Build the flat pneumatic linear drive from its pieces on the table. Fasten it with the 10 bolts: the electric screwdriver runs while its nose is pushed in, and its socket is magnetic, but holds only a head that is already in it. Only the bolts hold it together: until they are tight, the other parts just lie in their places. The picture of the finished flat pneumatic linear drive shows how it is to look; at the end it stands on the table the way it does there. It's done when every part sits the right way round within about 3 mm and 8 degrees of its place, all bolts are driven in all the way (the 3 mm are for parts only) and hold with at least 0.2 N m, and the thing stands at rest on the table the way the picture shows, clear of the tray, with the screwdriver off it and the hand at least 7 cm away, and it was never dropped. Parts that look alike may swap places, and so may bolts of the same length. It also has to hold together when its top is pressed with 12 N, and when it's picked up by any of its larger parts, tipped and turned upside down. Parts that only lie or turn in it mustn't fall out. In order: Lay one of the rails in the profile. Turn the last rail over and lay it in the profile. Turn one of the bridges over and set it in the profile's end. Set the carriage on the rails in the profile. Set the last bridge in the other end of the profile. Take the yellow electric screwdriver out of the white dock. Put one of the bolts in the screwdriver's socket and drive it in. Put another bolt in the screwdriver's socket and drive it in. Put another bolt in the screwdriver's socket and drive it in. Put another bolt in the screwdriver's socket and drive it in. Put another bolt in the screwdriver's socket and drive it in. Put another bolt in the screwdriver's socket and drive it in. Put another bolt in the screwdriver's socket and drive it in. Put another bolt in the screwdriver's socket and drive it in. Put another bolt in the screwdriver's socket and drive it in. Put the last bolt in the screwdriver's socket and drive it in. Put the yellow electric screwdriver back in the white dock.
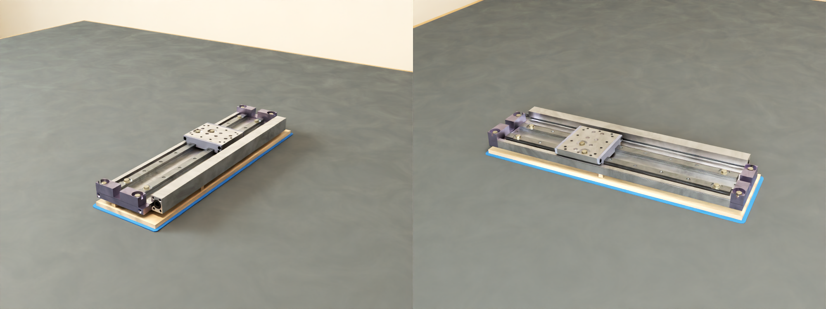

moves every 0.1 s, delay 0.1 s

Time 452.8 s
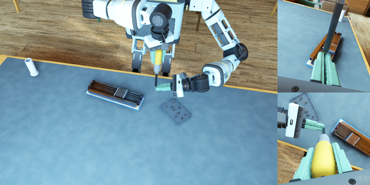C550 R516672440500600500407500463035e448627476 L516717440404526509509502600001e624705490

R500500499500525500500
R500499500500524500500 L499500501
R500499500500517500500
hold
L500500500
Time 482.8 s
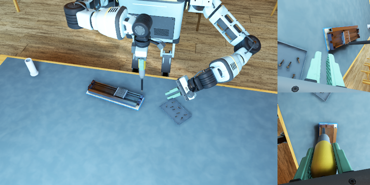C550 R497690448500600499489499401034e425640477 L532726434425566506445433550012e631687482

R485522507 L513511493525473482497
R492517504 L512511493523472482505
R497512503 L512511493521471482500
R500507501 L513511493520469482500
R500503500 L514510492518467482500
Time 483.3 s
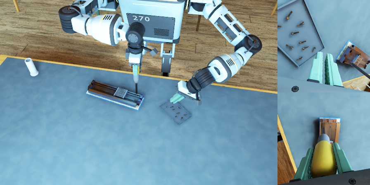C550 R492699450499600500489500401034e421645478 L538732430445583504417446492007e629683477

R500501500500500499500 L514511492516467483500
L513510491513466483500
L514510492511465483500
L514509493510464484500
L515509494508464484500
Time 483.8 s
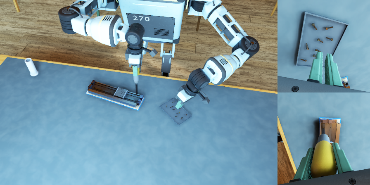C550 R492699450500600500489500401034e420645478 L547738426474597502436484425007e622682471

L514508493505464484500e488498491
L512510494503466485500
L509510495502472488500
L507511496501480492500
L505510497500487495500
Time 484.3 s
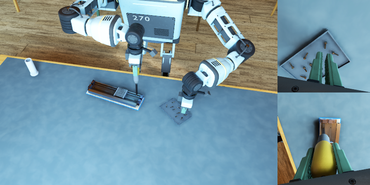C550 R492699450500600500489500401034e420645478 L552743423496600500481500402007e617683468

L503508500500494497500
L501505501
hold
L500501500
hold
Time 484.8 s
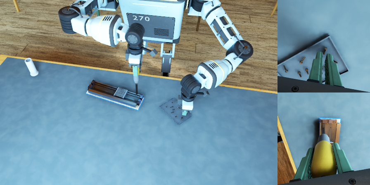C550 R492699450500600500489500401034e420645478 L553746423500600500489500401007e616684467

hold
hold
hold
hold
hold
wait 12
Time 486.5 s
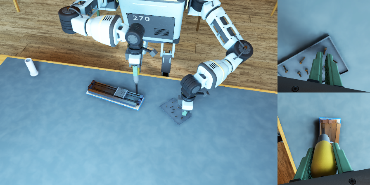C550 R492699450500600500489500401034e420645478 L553746423500600500489500401007e616684467

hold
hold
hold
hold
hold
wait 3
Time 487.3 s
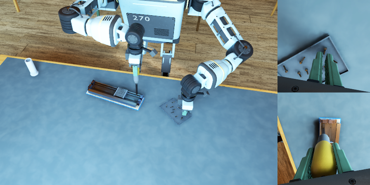C550 R492699450500600500489500401034e420645478 L553746423500600500489500401007e616684467

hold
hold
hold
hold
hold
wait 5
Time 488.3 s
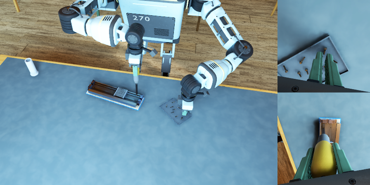C550 R492699450500600500489500401034e420645478 L553746423500600500489500401007e616684467

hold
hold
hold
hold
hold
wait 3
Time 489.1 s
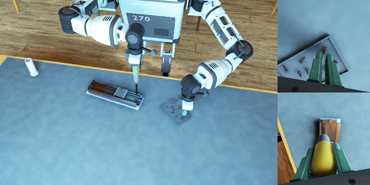C550 R492699450500600500489500401034e420645478 L553746423500600500489500401007e616684467

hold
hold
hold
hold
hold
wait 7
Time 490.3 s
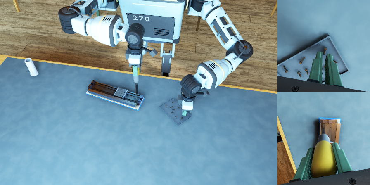C550 R492699450500600500489500401034e420645478 L553746423500600500489500401007e616684467

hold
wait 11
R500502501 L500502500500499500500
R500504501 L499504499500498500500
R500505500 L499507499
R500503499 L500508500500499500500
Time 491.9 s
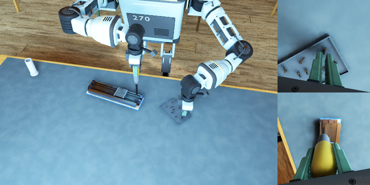C550 R492700450500600500489500401034e420646478 L553747422500600500490500401007e615684467

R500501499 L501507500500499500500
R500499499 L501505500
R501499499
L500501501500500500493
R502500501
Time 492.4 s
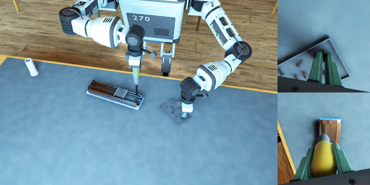C550 R492701450500600500489500401034e421647478 L553750422500600500491500400007e615686468

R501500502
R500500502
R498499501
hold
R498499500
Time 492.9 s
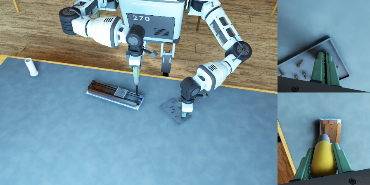C550 R492702450500600499489499401034e420647478 L553750422500600500491500400001e615686468

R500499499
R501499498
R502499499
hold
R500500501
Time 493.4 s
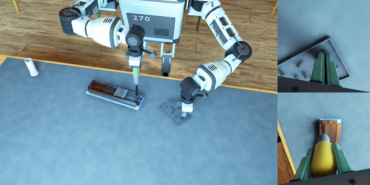C550 R492702450500600500489500401034e421647478 L553750422500600500491500400001e615686468

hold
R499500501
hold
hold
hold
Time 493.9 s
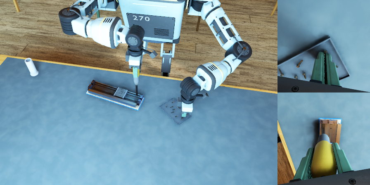C550 R492702450500600500489500401034e420647478 L553750422500600500491500400001e615686468

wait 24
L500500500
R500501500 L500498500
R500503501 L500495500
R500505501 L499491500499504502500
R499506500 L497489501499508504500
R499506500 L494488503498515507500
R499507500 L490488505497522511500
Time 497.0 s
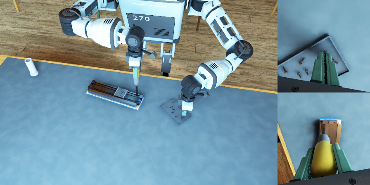C550 R492704450500600499489499401034e420648478 L553746423497600499486499401001e616684468

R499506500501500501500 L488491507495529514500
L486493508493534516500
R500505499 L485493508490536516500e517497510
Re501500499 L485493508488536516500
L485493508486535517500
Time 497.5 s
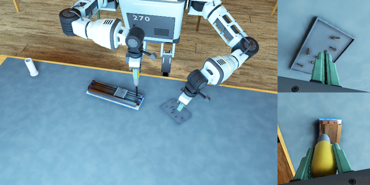C550 R492704450500600500489500401034e420648478 L545741427469595496434475429001e626683474

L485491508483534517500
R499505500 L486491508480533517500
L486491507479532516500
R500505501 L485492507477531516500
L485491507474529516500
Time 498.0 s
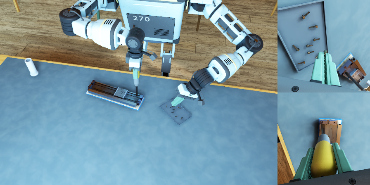C550 R492704450500600500489500401034e420648478 L538737431442581495420442485001e631684480

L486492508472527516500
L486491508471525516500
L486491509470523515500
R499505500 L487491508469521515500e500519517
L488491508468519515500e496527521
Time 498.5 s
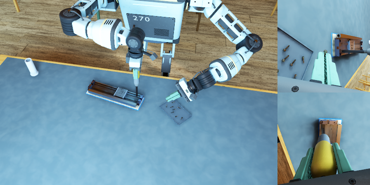C550 R492705450500600500489500401034e420648478 L530732436417555493452435559001e634691489

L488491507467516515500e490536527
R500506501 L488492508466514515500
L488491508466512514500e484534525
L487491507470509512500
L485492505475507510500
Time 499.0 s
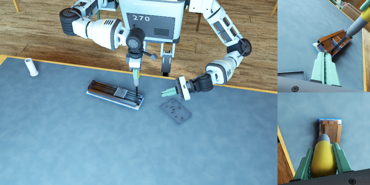C550 R492705450500600500489500401034e421648478 L524727439405529492484473595001e629706500

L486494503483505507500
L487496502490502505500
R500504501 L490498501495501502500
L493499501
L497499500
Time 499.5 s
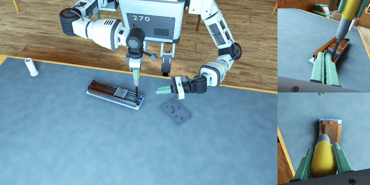C550 R492705450500600500489500401034e421648478 L517724441401515493493500600001e621714503

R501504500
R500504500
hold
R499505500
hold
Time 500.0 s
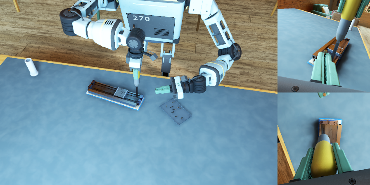C550 R492705450500600500489500401034e421648478 L516724441401516493493500600001e621714503

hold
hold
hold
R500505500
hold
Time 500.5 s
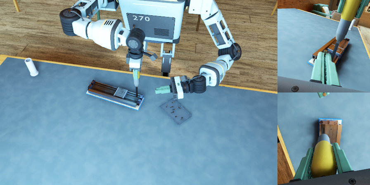C550 R492705450500600500489500401034e421648478 L516724441401516493493500600001e621714503

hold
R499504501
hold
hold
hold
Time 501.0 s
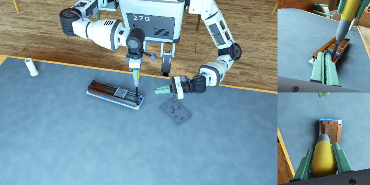C550 R492705450500600500490500400034e421648478 L516724441401516493493500600001e621714503

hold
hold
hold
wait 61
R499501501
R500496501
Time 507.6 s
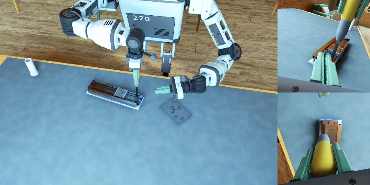C550 R492705450500600500489500401034e420648478 L516724441401516493493500600001e621714503

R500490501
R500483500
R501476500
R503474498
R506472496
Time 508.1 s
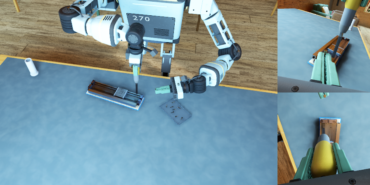C550 R493696450500600500489500401034e421643478 L516724441401516493493500600001e621714503

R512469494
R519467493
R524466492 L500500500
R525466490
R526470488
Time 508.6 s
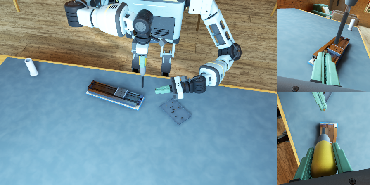C550 R503679446499600500489500401034e433634476 L516724441401516493493500600001e621714503

R526479488
R524489489
R522496491
R517500493
R512501495
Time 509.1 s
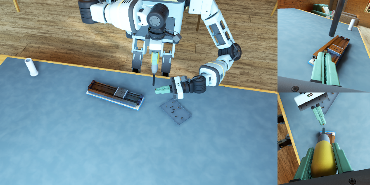C550 R515673441499600500489500401034e447631474 L516724441401516493493500600001e621714503

R506500498
hold
hold
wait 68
L500498500
L500495500499500500500
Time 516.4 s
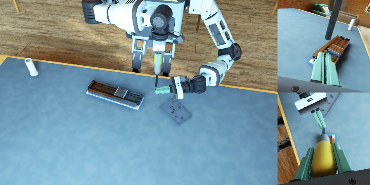C550 R517673440500600500489500401034e449631474 L516724441401516493493499600001e621714503

L500491499
L501488498
L501489498499500500500
L500491499
L500493499
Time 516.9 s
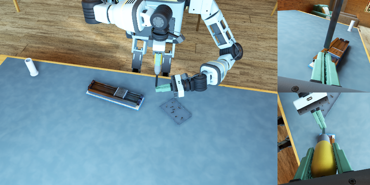C550 R517673440500600500489500401034e449631474 L516719440402516493493501600001e623712501

R500499500 L500496500
R500499500500505501500 L499497500
R500500500500515501500 L499498498
R500501500500522500500
R500501501500525500500 L499498500500500501500
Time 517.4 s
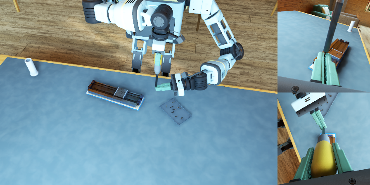C550 R517673440499600500475500403034e449631474 L516717440402516493493501600001e623712500

R500501501500526500500 L499498501
R500502501500525500500 L500499502
R500502500500525500500 L501499502
R500501500500525500500 L502499501
R500501500500525500500e499494502 L502498499
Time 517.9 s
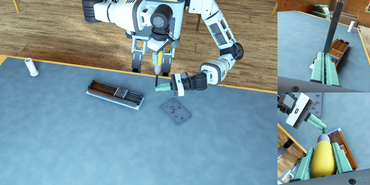C550 R517673440499600500437500422034e449630475 L516718440402516493493501600001e623712501

R499501500500525500500 L502499498
R499500501500526501500 L500498497
R499502501501526501500
R500499501501525500500 L499498499
R500500501502525499500 L499499500
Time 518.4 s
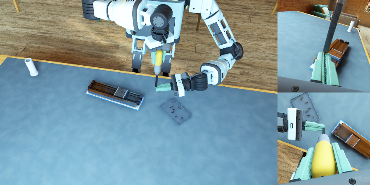C550 R517673440499600499408499460034e449627475 L516717440401516493493501600001e622711501

R501500502502525500500 L499499501
R501500502502525499500 L500500501
R501499501501525499500
R500499501501525499500 L501500500
R500498501501526499500
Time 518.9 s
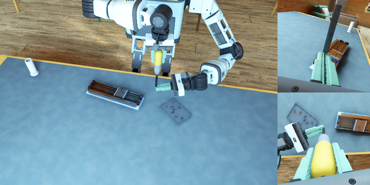C550 R517673440500600500401500511034e449625476 L516717440401515493493501600001e623711501

R500499501501526499500 L501500499
R500499501501525500500 L500500499
R500499501501525500500
R500499501502520500500
R500499501502510500500
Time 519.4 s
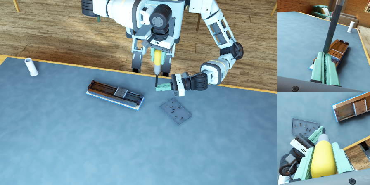C550 R517673440500600499416501555034e448624476 L516717440401515493493501600001e623711501

hold
hold
hold
hold
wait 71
L500501500500500500514
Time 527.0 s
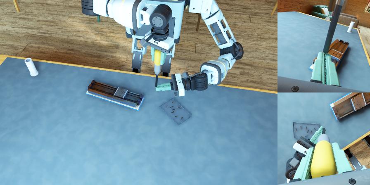C550 R517673440500600499419501559034e448624476 L516717440401515493493501600001e623711501

L500501500500500500511
R500499500501501500500
hold
L501500500
L502500500
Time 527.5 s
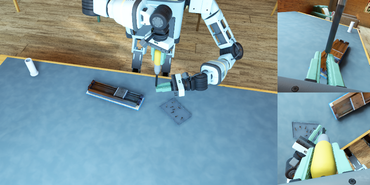C550 R517673441500600501419500559034e449624476 L517717440401515493493501600012e622711501

L505501500500500499500
L509503500501499497500
R499500501 L513505498503499493500
R495503501 L515508495505499488500
R489507501 L514511492507498483500
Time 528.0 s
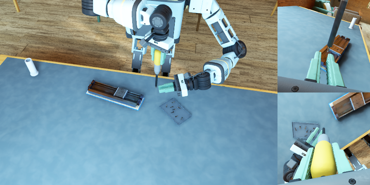C550 R516674441500600500419500559034e449624476 L521719439403523492492499600012e626709501

R483512502 L514516489509497478500
R477516504 L514519487510496474500
R470521505 L514519486510495473500
R464525504 L515518486509494473503
R463526504 L516517486509493473500
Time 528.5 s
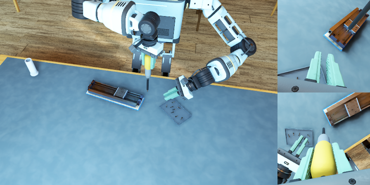C550 R504683442500600500419500559034e437627477 L529728433422562494481487597013e630696489

R467525504e470510507 L517516487508493473494
R475524503 L517516487507492472500e481493474
R483522502e485509503 L517516487506491472500
R490520503 L518519489506491472500
R496507500 L518511486504491474500
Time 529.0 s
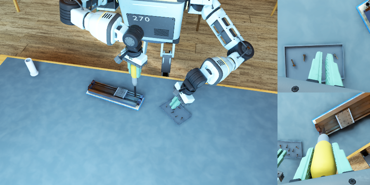C550 R490697443500600500419500559034e422634479 L539738425468595497458489590008e619690473

R499508501 L516516490504492477500
R500505500 L513515491503493481500
R501501500 L509514493502495486500
L505512496501497491500
L502508498500499495500
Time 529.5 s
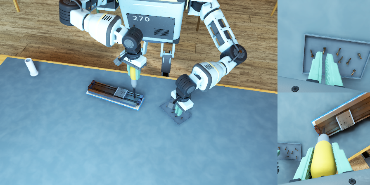C550 R490700443500600501419500559034e422636479 L545745421498600500446498584008e610689466

L500505500
hold
hold
L500500500
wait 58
R500500500 L499500500500500500492
